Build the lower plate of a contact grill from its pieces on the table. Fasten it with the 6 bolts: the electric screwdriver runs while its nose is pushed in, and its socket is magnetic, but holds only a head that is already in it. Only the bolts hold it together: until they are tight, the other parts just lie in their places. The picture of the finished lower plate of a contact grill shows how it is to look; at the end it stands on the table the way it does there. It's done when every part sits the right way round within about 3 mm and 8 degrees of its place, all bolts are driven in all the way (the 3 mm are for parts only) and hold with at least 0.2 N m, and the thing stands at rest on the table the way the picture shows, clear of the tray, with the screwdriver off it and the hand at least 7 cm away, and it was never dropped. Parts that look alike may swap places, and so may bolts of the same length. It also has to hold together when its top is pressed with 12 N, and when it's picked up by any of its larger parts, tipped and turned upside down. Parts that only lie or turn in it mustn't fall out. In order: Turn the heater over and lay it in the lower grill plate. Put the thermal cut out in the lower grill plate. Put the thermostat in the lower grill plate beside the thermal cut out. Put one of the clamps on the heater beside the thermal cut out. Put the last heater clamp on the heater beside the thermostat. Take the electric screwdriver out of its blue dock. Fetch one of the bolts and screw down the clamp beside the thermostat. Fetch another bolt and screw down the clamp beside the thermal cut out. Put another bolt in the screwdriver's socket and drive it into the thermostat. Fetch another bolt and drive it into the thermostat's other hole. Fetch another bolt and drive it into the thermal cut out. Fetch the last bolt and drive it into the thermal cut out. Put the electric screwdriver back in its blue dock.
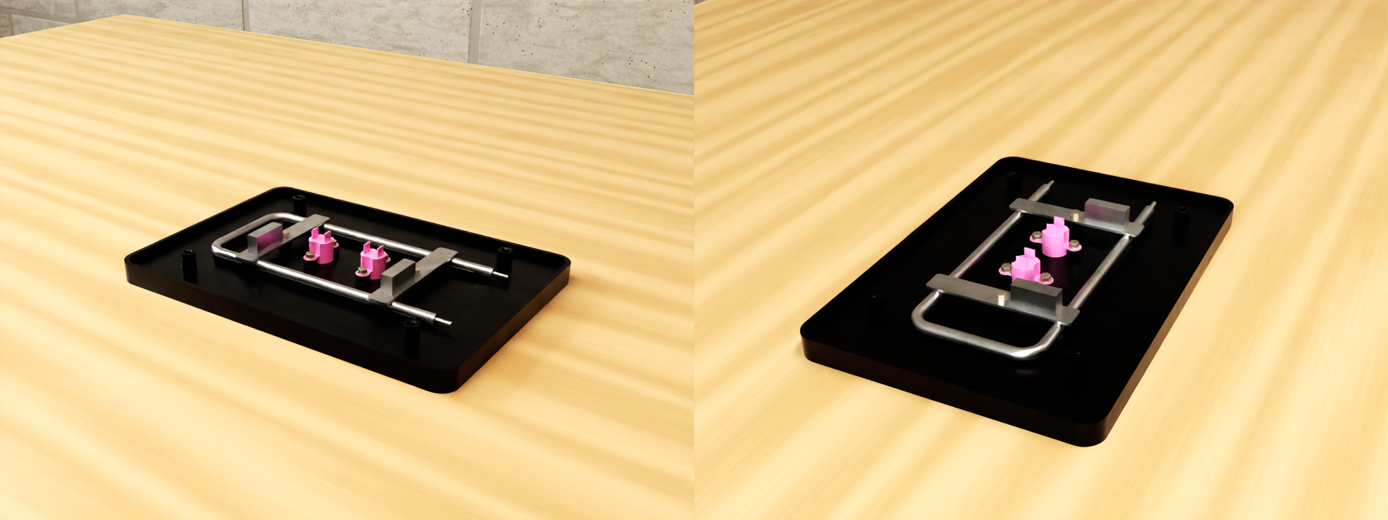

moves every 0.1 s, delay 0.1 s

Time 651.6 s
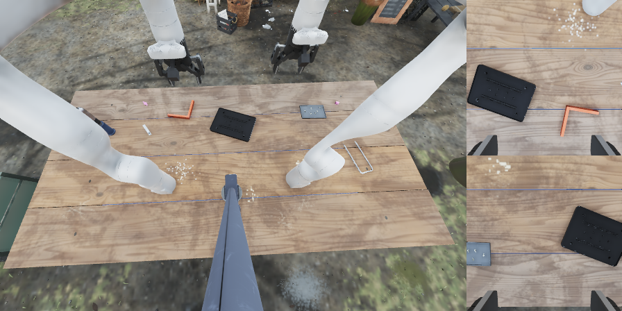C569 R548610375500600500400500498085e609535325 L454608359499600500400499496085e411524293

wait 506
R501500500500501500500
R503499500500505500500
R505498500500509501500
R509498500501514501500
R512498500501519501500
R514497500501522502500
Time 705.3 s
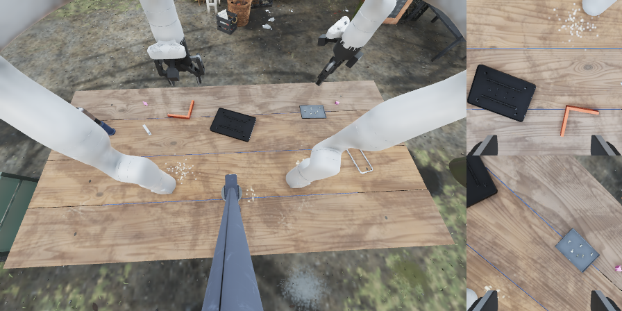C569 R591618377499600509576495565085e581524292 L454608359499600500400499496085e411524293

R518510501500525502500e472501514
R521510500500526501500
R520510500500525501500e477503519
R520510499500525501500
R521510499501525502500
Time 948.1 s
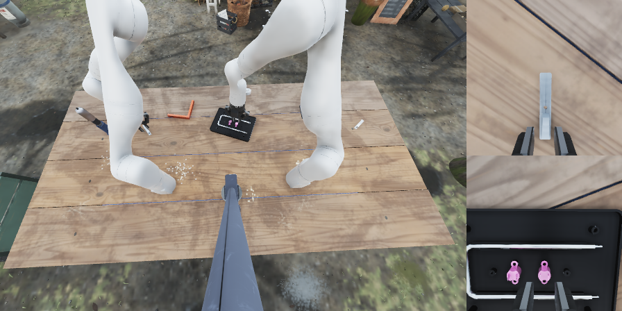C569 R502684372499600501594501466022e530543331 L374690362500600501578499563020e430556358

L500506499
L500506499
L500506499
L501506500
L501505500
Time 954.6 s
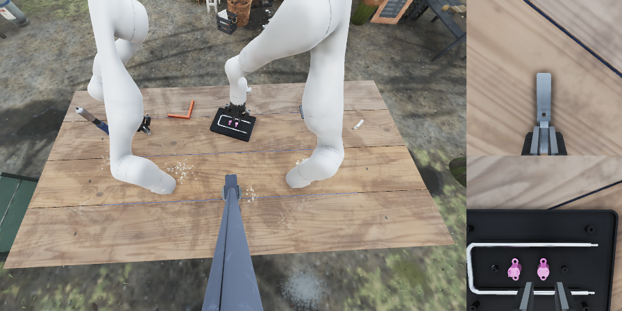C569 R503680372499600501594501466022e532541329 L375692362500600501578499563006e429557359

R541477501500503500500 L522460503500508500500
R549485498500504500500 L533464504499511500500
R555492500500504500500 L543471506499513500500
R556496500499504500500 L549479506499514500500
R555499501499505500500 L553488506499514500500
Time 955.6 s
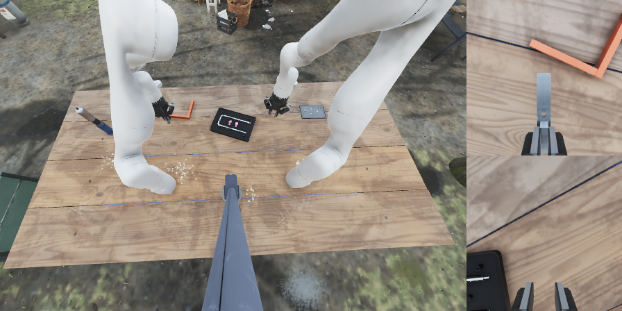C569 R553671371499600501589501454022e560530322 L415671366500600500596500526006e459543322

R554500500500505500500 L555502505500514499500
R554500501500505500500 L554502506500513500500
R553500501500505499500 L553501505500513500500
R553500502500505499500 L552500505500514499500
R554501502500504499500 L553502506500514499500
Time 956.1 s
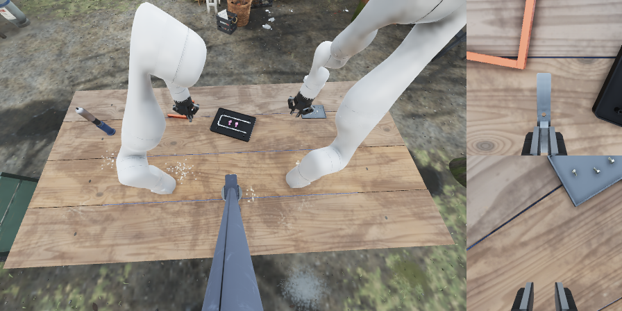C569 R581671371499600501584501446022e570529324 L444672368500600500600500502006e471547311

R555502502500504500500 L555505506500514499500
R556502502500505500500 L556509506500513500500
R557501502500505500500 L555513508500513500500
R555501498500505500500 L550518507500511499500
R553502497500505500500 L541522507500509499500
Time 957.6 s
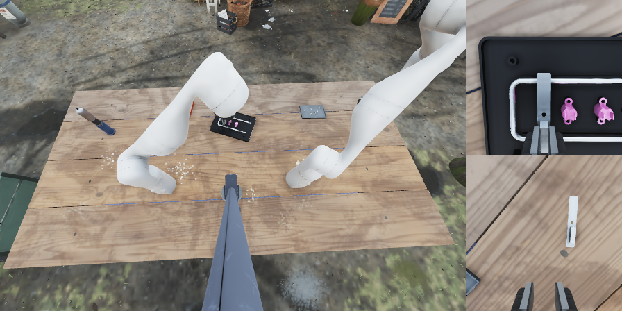C569 R668675370500600501568501426022e614546343 L485688373501600500595499469006e490564310

R529522501500502500500e524522513
R516524501
R507521501
R501514499
R499507501
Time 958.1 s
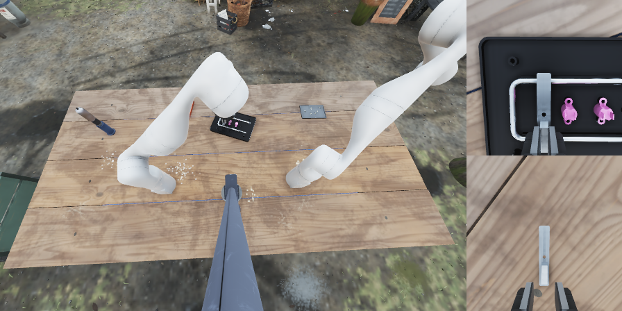C569 R682686369499600501566501425022e626556349 L485688373501600500595499469006e490564310

hold
hold
hold
hold
hold
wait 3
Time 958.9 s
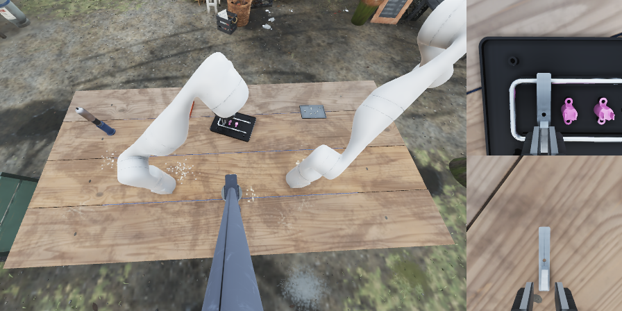C569 R682688370500600501566501425022e626556349 L485688373501600500595499469006e490564310

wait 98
L499501500
L499502499
L498503498
L499504498499500500500
L500504499
L500504500499501501500
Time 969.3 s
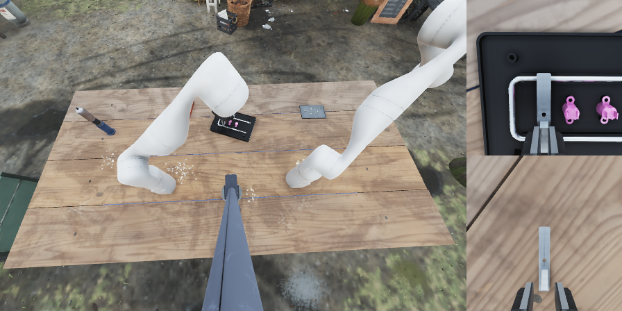C569 R682688370500600501566501425022e626556349 L485690372501600499595499469006e490564310

L500504500
L499504500
hold
L500502500
hold
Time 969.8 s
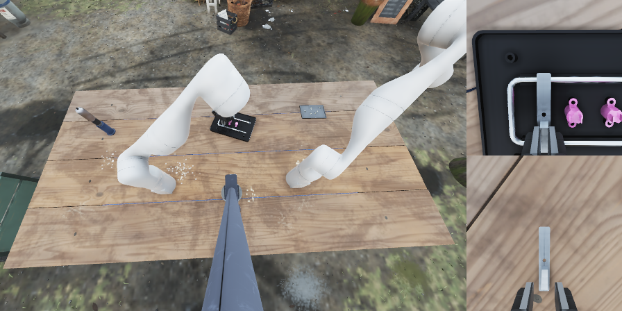C569 R682688370500600501566501425022e626556349 L484692372500600498595500468006e491566311

hold
hold
L500501499500500500500
hold
hold
hold
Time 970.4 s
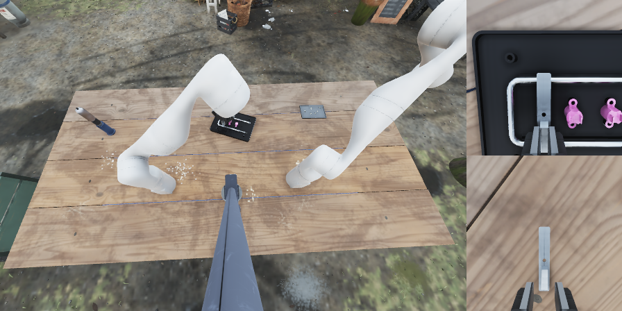C569 R682688370500600501566501425022e626556349 L484692372500600499595500468006e491565311

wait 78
L500500500499500500514
L500500500499500500509
hold
hold
L500500501
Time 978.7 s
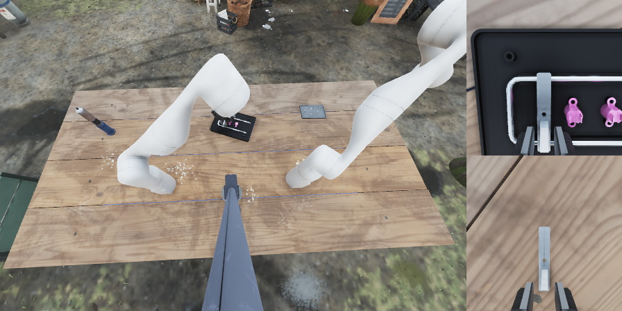C569 R682688370500600501566501425022e626556349 L484692372500600498595499468021e491566311

hold
hold
L500495500
L501487500
L501482501
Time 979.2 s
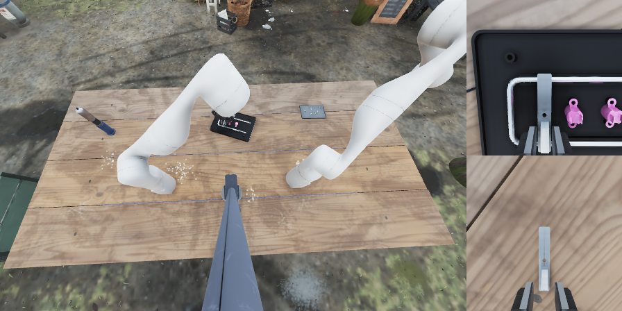C569 R682688370500600501566501425022e626556349 L484691372500600498595500468016e491565311

L499483500
L499487500
L501490500
L501495500
hold
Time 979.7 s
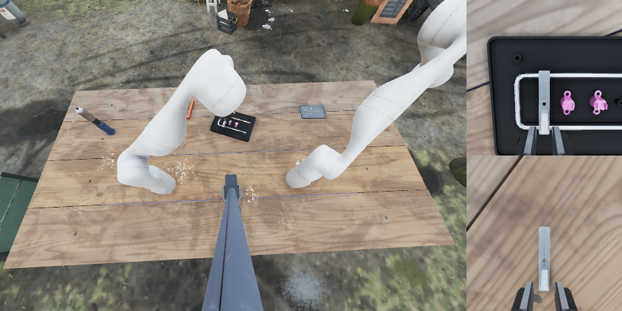C569 R682688370500600501566501425022e626556349 L484684372500600498595499468016e488561309

L500500500
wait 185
R500501500
R500503499
R500506499
R499507499
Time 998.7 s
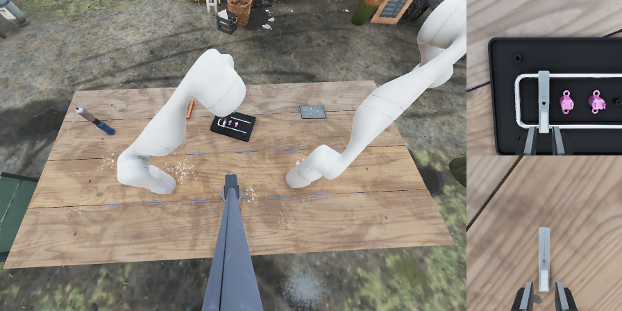C569 R682688370500600501566501425022e626557349 L484683372500600498595499468016e488561308

R499506500
R499506500
R499506499
R499506499499500500500
R500505500
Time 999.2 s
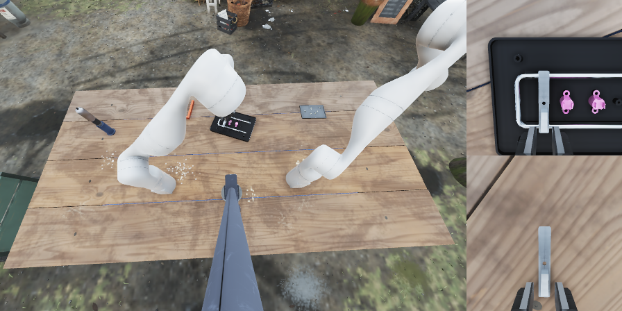C569 R681692369500600501566501425022e627558350 L484683372500600498595499468016e488561308

R500506500
R500506500
R500506500
R500504500
R501502500
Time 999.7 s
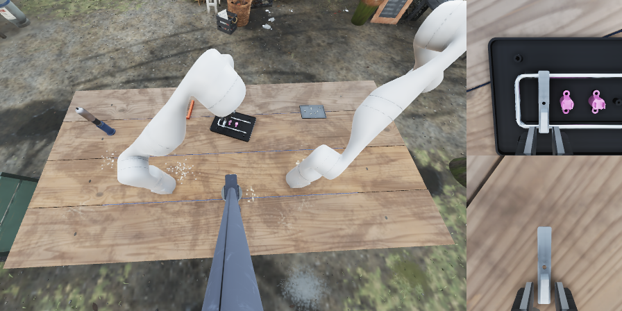C569 R681695369500600500566500425022e628560351 L484683372500600498595499468016e488561308

R501501500
R501501500500500500478
hold
hold
hold
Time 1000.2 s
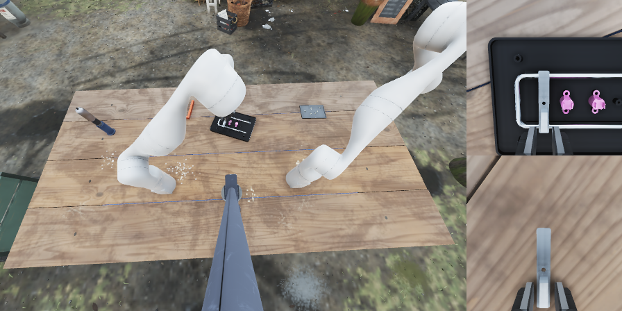C569 R682696369500600500566500425014e629561351 L484683372500600498595499468016e488561308

hold
hold
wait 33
R500499500 L500499500
R500492501 L499492500
R499483501 L497483500
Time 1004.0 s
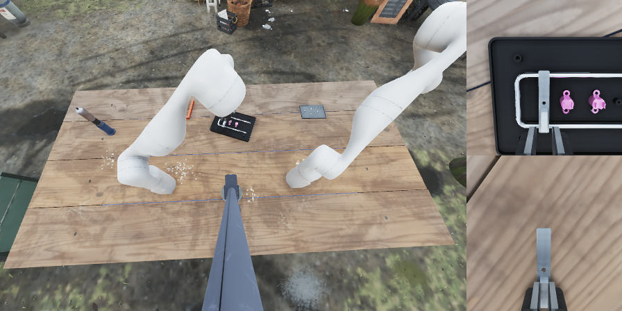C569 R682695369500600500566500425007e629561351 L484683372500600498595499468016e488561308

R495470501 L488475499500501500500
R488463500 L475471498500503500500
R478460499500498500500 L462471499500505500500
R468464497500497501500 L454476498500508500540
R457472497500496500500 L449480496500510500540
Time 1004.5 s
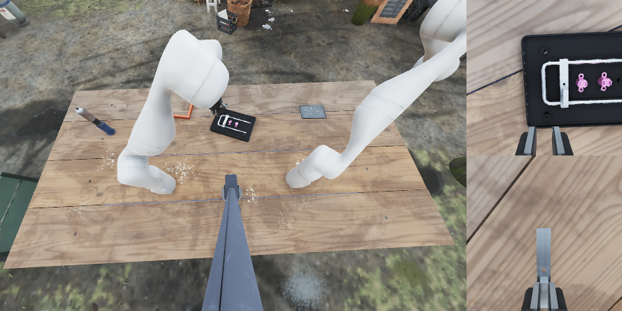C569 R675678369500600501567501426007e620551346 L472669372500600499593499463016e480552306

R450479498499495500500 L446482496500510500540
R445488498499495500500 L444485496500510500539
R444494497499495500500 L444488495500511501500
R444499496500495501500 L444489494500511501500
R445500495500495501500 L445489493499511501500
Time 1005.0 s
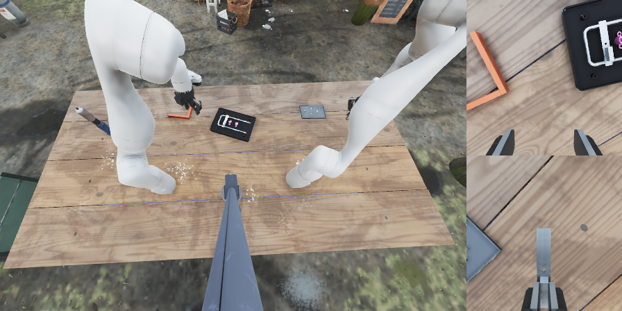C569 R648671368500600500573500432007e601538338 L443661370501600499584499445058e462539307

R446499496500495500500 L445489494500511500500
R446498498500495500500 L446489495500511500500
R445499498499495500500 L444488497500511500500
R444501499499496500500 L443487498500511501500
R444500500500495500500 L443486498500510501500
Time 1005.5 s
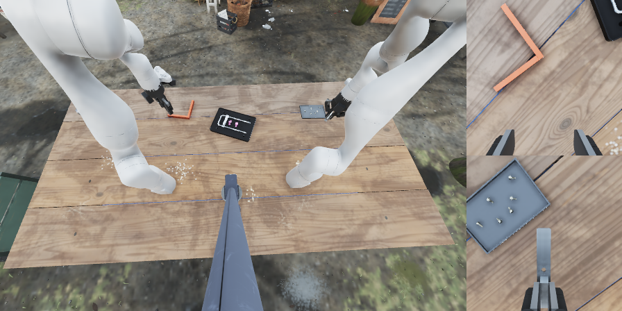C569 R619670366500600500579500439007e587531329 L413655367501600500571499429058e443532309

R445498501500495501500 L445487497499510500500
R445499501500495501500 L446488498500511500500
R443502500500495500500 L447489498500511500500
R443502499500495500500 L446489497500511501500
R445501499500495500500 L446488496500511501500
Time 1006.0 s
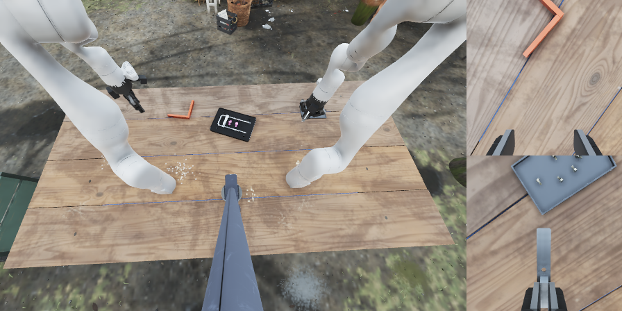C569 R589671367500600500584500446007e575529323 L384648366501600500555499417058e430530314

R447501499500495501500 L448489496500511500500
R447502499500496501500 L448490496500510500500
R448503498500496501500 L448491497500510500500
R449502498500495500500e478502499 L446491497500510500500
R449501498500495500500 L445490497500510500500
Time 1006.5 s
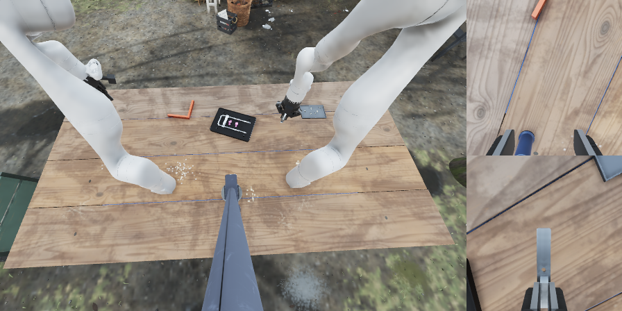C569 R561672366500600500588500453007e566529321 L356642364501600500537500407058e418531323

R449500499500495501500 L444489496500510500500
R447501498500495501500 L446489496500509500500
R444503498500495501500 L449491497500508500500
R444506497500496500500 L455492497500505501500
R445508496500496500500 L463495497500503501500
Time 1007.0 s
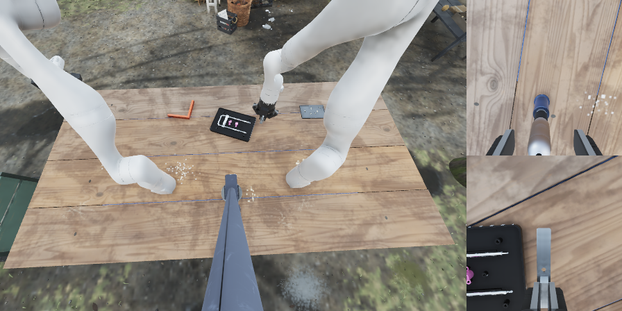C569 R533673365500600500592500461007e554531321 L327637363501600499521499402058e401537335

R449513495500496500500 L475499498
R454519496500497501500 L485504499
R465524497500498501500 L493504500
R477525500
R489522501
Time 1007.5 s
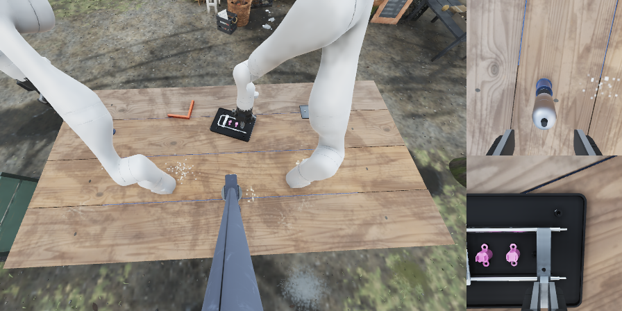C569 R510682364500600500594500466007e537538326 L318637362500600499520499402058e392541339

R496517501
R500510501
hold
hold
R500499500
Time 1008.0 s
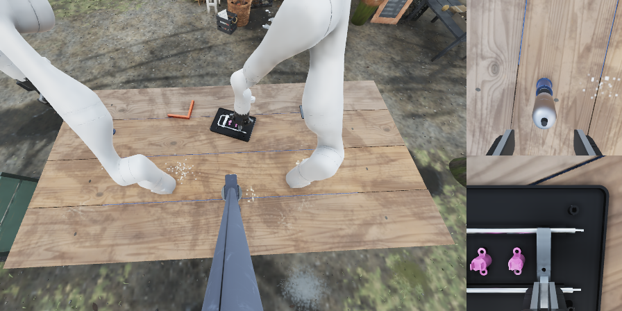C569 R508689364499600500594500466007e532542331 L318637362500600499520499402058e392541339

hold
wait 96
R500501501
R500503502
R501504502
R501504501
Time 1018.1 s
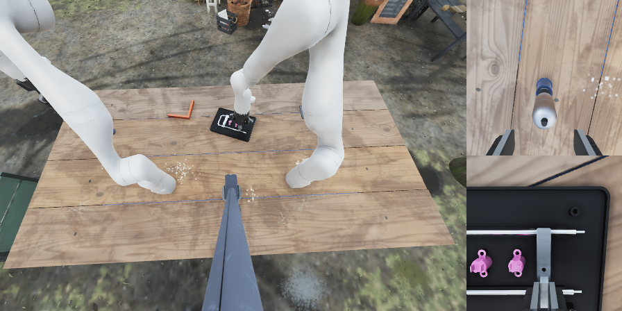C569 R508689364499600500594500466007e532543331 L318637362500600499520499402058e392541339

R501504500
R500504500
R500504500
R500503500
R500502500
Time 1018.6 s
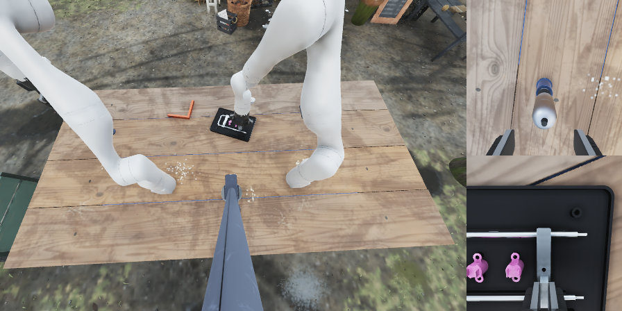C569 R508691365500600500594500466007e531544333 L318637362500600499520499402058e392541339

hold
R500501500
hold
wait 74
R500500500500500500514
R500500500500500500509
